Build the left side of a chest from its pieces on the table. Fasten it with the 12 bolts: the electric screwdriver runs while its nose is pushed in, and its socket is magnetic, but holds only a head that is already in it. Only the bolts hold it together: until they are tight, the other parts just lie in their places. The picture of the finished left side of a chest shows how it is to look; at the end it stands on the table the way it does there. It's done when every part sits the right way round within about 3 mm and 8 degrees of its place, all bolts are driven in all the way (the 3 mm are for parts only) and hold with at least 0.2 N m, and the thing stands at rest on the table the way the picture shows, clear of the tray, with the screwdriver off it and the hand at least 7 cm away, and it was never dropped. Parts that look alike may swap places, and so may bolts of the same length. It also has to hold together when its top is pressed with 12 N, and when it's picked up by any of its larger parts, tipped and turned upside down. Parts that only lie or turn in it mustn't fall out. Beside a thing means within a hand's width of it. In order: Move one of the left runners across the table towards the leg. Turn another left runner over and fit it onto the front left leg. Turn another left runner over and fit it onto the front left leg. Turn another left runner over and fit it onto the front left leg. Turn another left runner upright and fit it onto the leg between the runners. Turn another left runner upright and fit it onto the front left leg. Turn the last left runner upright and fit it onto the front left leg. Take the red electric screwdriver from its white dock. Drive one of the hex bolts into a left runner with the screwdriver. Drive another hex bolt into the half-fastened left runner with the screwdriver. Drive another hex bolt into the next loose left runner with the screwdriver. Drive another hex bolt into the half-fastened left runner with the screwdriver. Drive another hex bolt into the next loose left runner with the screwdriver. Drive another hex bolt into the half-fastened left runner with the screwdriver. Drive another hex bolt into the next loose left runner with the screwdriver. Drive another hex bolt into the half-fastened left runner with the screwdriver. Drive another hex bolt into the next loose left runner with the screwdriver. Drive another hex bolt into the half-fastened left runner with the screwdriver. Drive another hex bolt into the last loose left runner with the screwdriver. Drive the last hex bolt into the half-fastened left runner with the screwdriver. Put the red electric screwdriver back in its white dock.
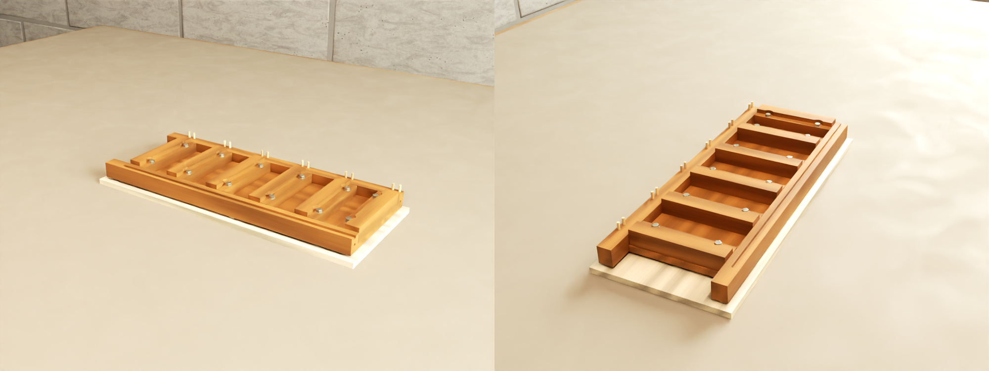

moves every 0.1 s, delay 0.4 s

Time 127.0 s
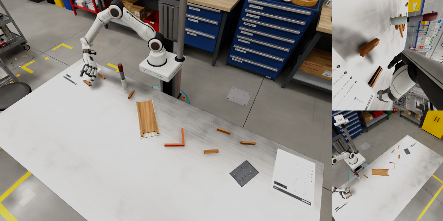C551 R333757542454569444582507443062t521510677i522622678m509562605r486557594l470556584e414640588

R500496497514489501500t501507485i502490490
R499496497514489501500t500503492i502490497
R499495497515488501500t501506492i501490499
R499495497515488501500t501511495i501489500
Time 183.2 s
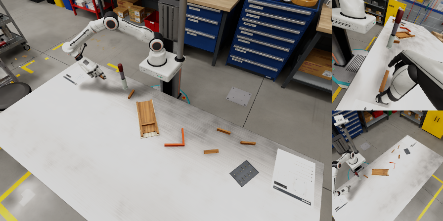C551 R356761562520595522576499435080t521497676i521635678m509562605r486557593l469555585e405653574

R504500503486500512500
R503499503485500512500
R503499503485500511500
R504498504486500511500
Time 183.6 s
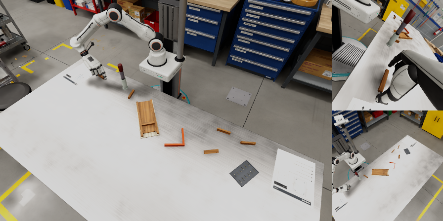C551 R357764562500600499576499435080t521497676i521635678m509562605r486557593l469555585e414639581

R504497504486500512500
R504495503486500512500
R504494504486500512500
R505494504485500512500
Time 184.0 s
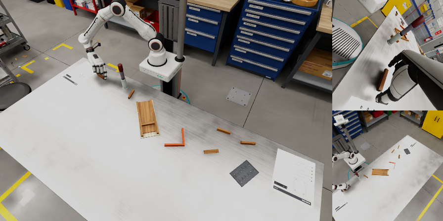C551 R357764562482596477576499436080t521497676i521635678m509562605r486557593l469555585e420633587

R505493505485500512500
R505492505486500511500
R505492505488500510500
R504494504490499509500
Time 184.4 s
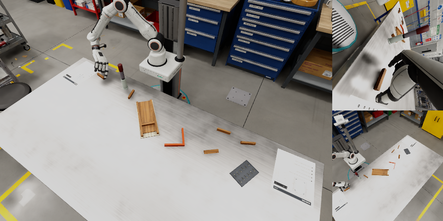C551 R357761563466585460576500435080t521497676i521635678m509562605r486557593l469555585e424630592

R503498503493499506500
R504502502495500503500
R503505501497500502500
R502506499
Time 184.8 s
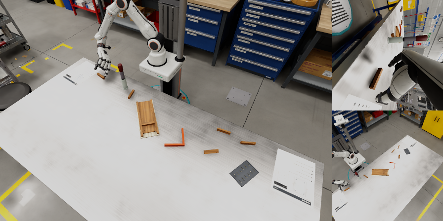C551 R358757564453569445576500435080t521497676i521635678m509562605r486557593l469555585e426629598

hold
hold
hold
hold
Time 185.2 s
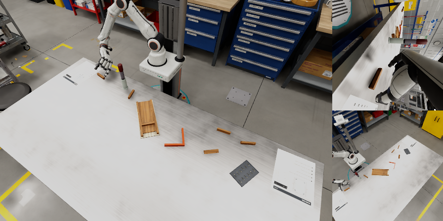C551 R359758564450563440577500436080t521497676i521635678m509562605r486557593l469555585e425631601

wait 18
R500503500
R499508500
R499512500
R499514500500499500500
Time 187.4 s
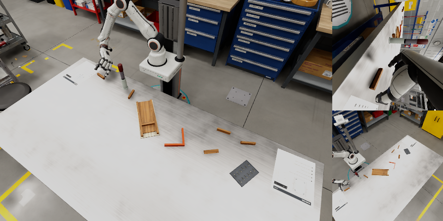C551 R359759564450563440577500436080t521497676i521635678m509562605r486557593l469555585e425631601

R500514500
R500511500
R500508500
R500505500
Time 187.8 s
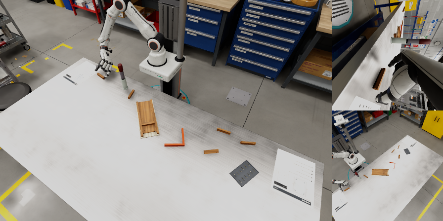C551 R358763564450563440577499436080t521497676i521635678m509562605r486557593l469555585e423634602

R501503499
hold
hold
R500499500
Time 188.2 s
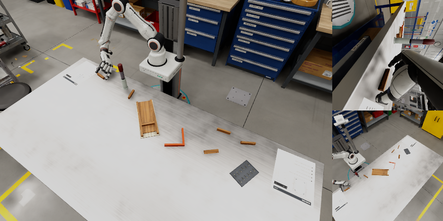C551 R358768564451563439577499437080t521497676i521635678m509562605r486557593l469555585e419637603

hold
Rt500503500i500498500
Rt500509500i500492500
Rt500512500i500489500
Rt500512500i500489500
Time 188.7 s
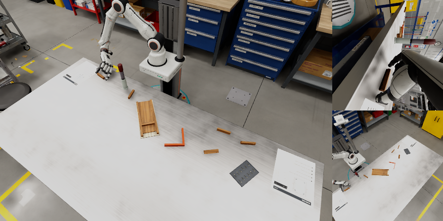C551 R358768564451563440577500436080t521497676i521635678m509562605r486557593l469555585e419638603

Rt500512500i500489500
Rt500511500i500489499
Rt500503500i500499500
Rt501506500i501494500m500500497r500500498l501500498
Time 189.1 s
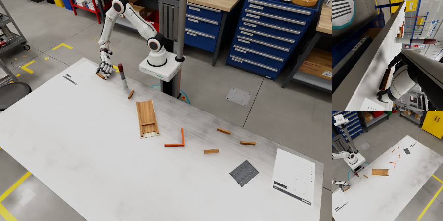C551 R357768564451563440577500437066t521507677i521626678m509562605r486557593l469555585e419638603

Rt501512500i501488500m500499495r500500496l501501496
Rt500513500i501484500r500500496
Rt501516499i501483499m500500495r500500496l501501496
Rm500500495r500500496l501501497
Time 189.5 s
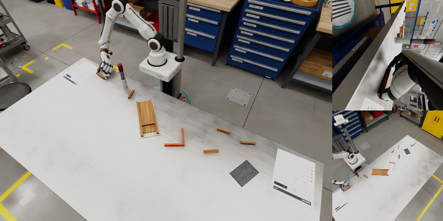C551 R357768564451563440577500437059t521512677i521622678m509562605r486557593l469555585e419638603

Rr500501496l501501497
Rm500500496r500501496l500501497
Rm500500496r500501496l500501497
Rm500500496r500501496l500501497
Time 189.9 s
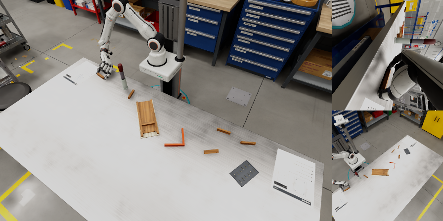C551 R357768564451563440577500437057t521513677i521620678m509561599r486557589l470557580e419638603

Rm500501496r500501496l500501497
Rl500501497
Rm500502498r499502498
Rm500502498r499502498
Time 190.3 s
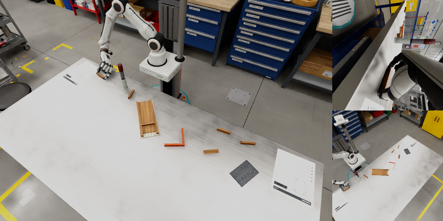C551 R357768564451563440577500437057t521513677i521620678m509561593r486558584l470558576e419638603

hold
Rr500501499
hold
R501495500501499500500
R501487500502499500500
R500484499504498499500
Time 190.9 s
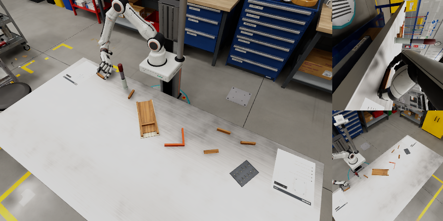C551 R357768564451563440577500437058t521513677i521620678m509564589r486560580l469559572e419638603

R500487498508497497500
R499491497512496496500
R499494496514494496500
R499496496516493495500t500517499
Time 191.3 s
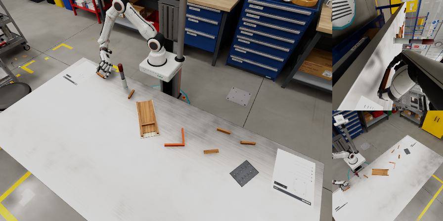C551 R358765564452564441578501437058t522513677i521620678m509564589r486561579l469559572e420636602

R499498497516494495500
R498498497516494495500
R498497496517494495500
R499497495517494495500t501516499
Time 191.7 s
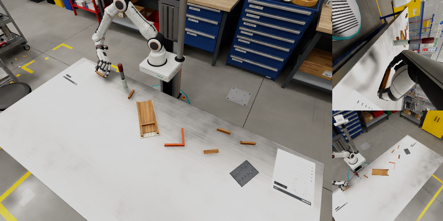C551 R358762564460577450583507444058t522513677i521620678m509564589r486561579l469559572e424631596

R499498495516494496500
R499498496516493496500
R499498496516493495500
R499498496516494495500
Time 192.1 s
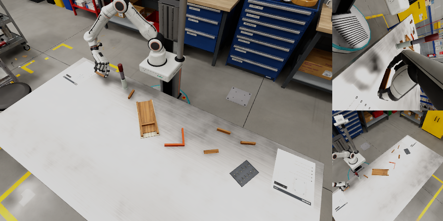C551 R357762563471590468588512455058t521513677i521620678m509564589r486561579l469559572e424630589

R499499495517494495500
R500499495517494495500
R500499494516494496500
R500500495516494496500
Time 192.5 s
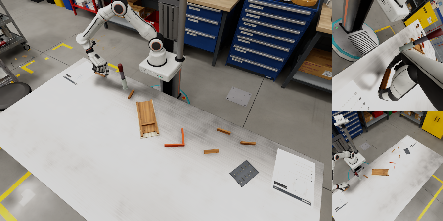C551 R357762563480597488594515468058t521513677i521620678m509564589r486561579l469559572e422631581

R500500496516494495500
R499500496516493495500
R499500496516493496500
R500501495516494496500
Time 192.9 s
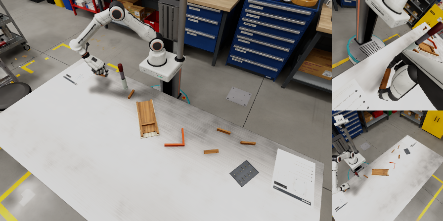C551 R357762562488599511597514480058t521513677i521620678m509564589r486561579l469559572e418636572

R500501496516494496500
R500501496516493496500
R501501496516494496500
R502503496514495496500
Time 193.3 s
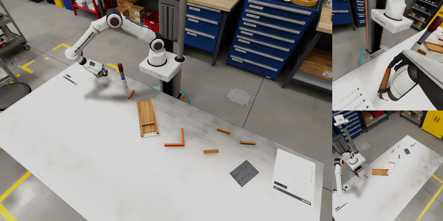C551 R356762562493594534599509493058t521513677i521620678m509564589r486561579l469559572e413644563

R501506497511496497500
R501508499508497498500
R502510500505498499500
R502510500
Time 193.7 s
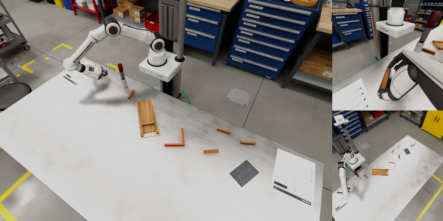C551 R356762561496584554600502504058t521513677i521620678m509564589r486561579l469559572e409654554

R502508500501499500500
R501504500
hold
hold
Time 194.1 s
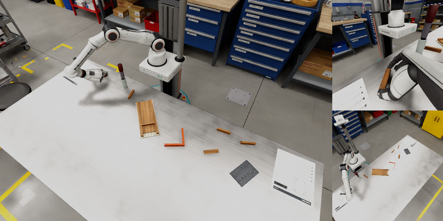C551 R356765561496578563600498508058t521513677i521620678m509564589r486561579l469559572e407662549

hold
Rt499516499
hold
hold
hold
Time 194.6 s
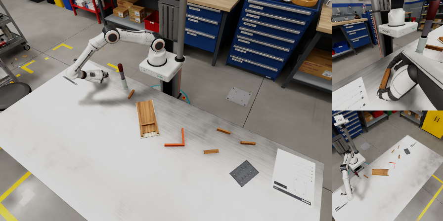C551 R356767561496577563600499509058t522513677i521620678m509564589r486561579l469559572e406663548

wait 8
Rt499508500i500492500
Rt500499500i500499500
Ri500501500
Rt500498500i500502500
Rt500499500i500502500
Rt500497500i500503500
Rt499491500i500509500m500498506r500500504l501498504
Rt499485500i500515500m500497510r500498505l500498504
Rt498485499m500498512r500497510l501497508
Rt498489499i500504500m500500509l500499505
Rt499497500i500498500m500501506r500500505l500500505
Rt500503500m500500504r500500503l500500502
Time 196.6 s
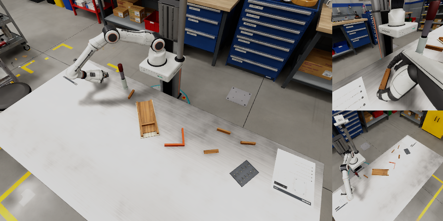C551 R356767561496578563600498509065t523508677i521625678m509564590r486561580l469559573e406664548

Rt501505501r500500503l501500502
Rt501505500l501500502
Rr500499502
Rt500501500l500499502
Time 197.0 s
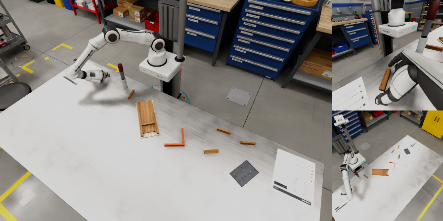C551 R356767561496578563600498509084t521493676i521635678m509562603r486558590l469556581e406664549

hold
hold
hold
hold
hold
hold
hold
Rt499500500
hold
hold
hold
hold
hold
hold
Rt499500500
hold
hold
hold
hold
hold
hold
hold
Rt498500500
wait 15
Rt499500499
hold
hold
Rt499500500
hold
hold
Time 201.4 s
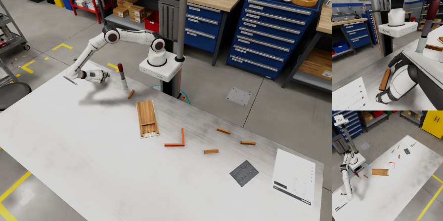C551 R356767561496578563600499509078t521499677i521634678m509561605r486557594l469555584e406663549

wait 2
Rt499500501
hold
R501498501
R501491501500501500500
R501482501499502500500t500501500i500497500
R500478501499507500500t501507500i500491500
R499481501499512501500t501510500i500488500
R498488501499515501500t501509499i500488500
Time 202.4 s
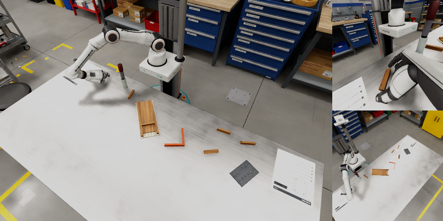C551 R356767561495578563600499509078t521499677i521634678m509561605r486557594l469555584e406663549

R499495501499517501500t500509499i500488500
R500499502499518501500t500509499i500488494
R500499502499519501500t500510499i500488488
R500498502499518501500t500511494i502488480
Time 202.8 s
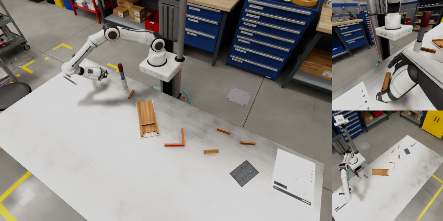C551 R356759561501579562600500499068t521505677i521626678m509561605r486557594l469555584e407660551

R499498502498518501500t500511487i502489485
R500497502498518501500t500509485i502490491
R500497503498518501500t500503492i501490498
R500498503498518501500t501506490i501490499
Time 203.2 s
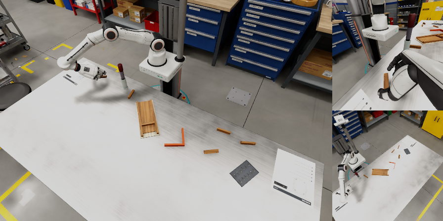C551 R357757561516580558596501473048t521516676i521609672m509561605r486557594l469555584e403664557

R499497503499518502500t502510493i501489500
R499497502499518502500t502511494i501495500
R500498502498517501500t502509498i501495500
R500499502498517501500
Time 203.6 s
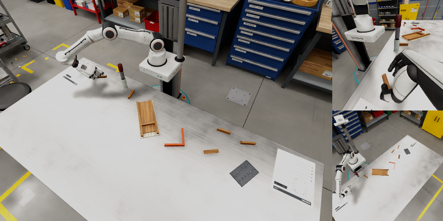C551 R357757561530581550585501448029t522528662i524595657m509561605r486557594l469555584e401665563

R500499502498518502500t501508500
R501499502498518502500t500499500i500498499
R501498503498517502500t500501499i500496498m500500498r500501498l501501498
R501498503498518502500t500504497i501493496m500500495r500500496l501501496
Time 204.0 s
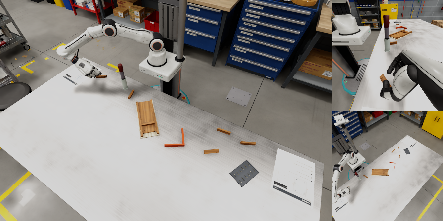C551 R357756561540583539568502427014t524539655i525587657m509561605r486557594l469555584e400664570

R501499503498518502500t500508497i501492497r500500496
R501499502498518502500t501507498m500500495r500500496l501501496
R502500502498517502500i500498499m500500496r500500496l501501497
R502506503498514502500t500499503i499508503m500500503r500500503l500499502
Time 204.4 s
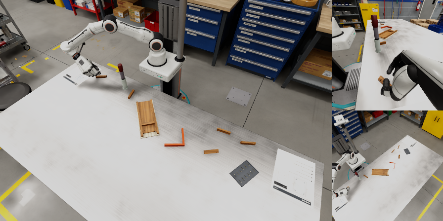C551 R358756561547584525545501411009t524543654i526583656m509561605r486557593l470556584e401659577

R502513502498511501500m500500504r500499504l500499502
R501515501499507501500r500499504
R501513501500503501500m500500503r500500503l500500503
R501509501m500500503
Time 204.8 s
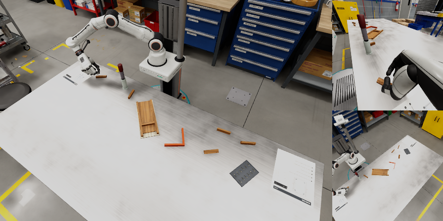C551 R359757561550586509517500401000t525551652i527576653m509561597r486557587l470557579e405652585

R501506500m499500503
Rm499501502l500500501
R501500500
hold
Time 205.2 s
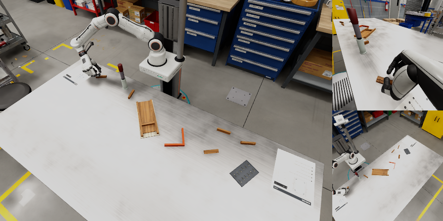C551 R359763561550586503508499400003t525549655i526584656m509561602r486556592l470556582e404653586

hold
hold
hold
hold
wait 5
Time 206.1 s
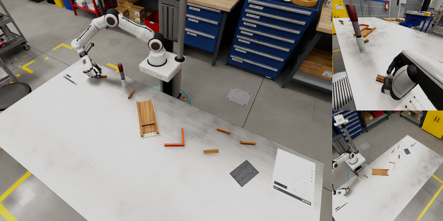C551 R359765561550586503508499400004t525548655i526585656m508562605r486557594l470556584e404653586

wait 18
R501501500
R501503500
R501504500
R501504500
R501505500
R501505500
R501504500
R500504500
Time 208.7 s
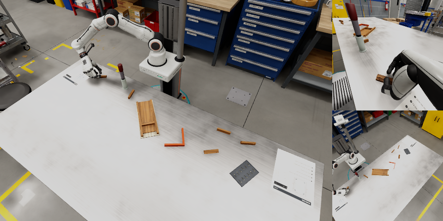C551 R359766561550586503508499400004t525548655i526585656m508562605r486557594l470556584e404654586

R501504500
R501503500
R501501500
R501499500t499500500
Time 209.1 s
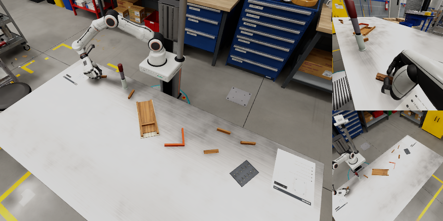C551 R359769561550586503508499400004t525548655i526585656m508562605r486557594l470556584e403656587

hold
hold
hold
R501499500
hold
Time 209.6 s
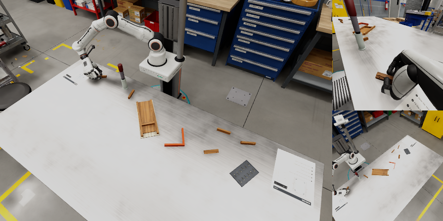C551 R359770561550586503508499400004t525549654i526585656m508562605r486557594l470556584e402656587

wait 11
Rt500504500i500496500
Ri500495500
Rt500504500
Rt500503500i500495500
Rt500500499i500499499
Rt500502498i500497498m500500497r500501497l500500498
Ri501496497m500500495r500500496l501500496
Rt501503499r500500496l501501496
Rm500500495r500500496l501501496
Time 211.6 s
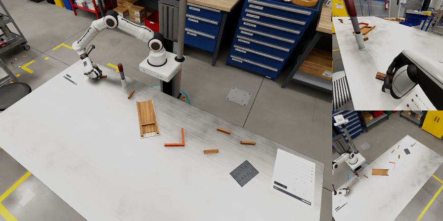C551 R359770561550587503508499400000t524552655i526582657m508562605r486557594l470556584e402656587

Rt500504499i500496499m500500496r500500496l501501497
Rm500500496r500500496l500501497
Rm500500496r499501496l500501497
Rm500500496r499501496l500501497
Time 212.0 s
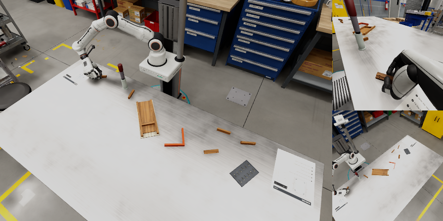C551 R359770561550586503508499400000t524551654i526581656m509562601r486557590l470556581e402656587

Rm500501496l500501497
Rr500502498
hold
Rr500502499
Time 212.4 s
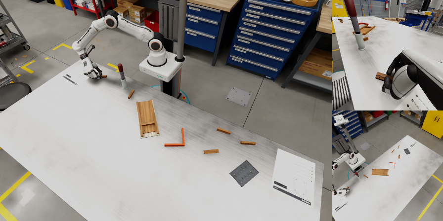C551 R359770561550587503508499400000t524551655i526581657m509562595r486557585l470558576e402656586

hold
hold
hold
hold
Ri501496498
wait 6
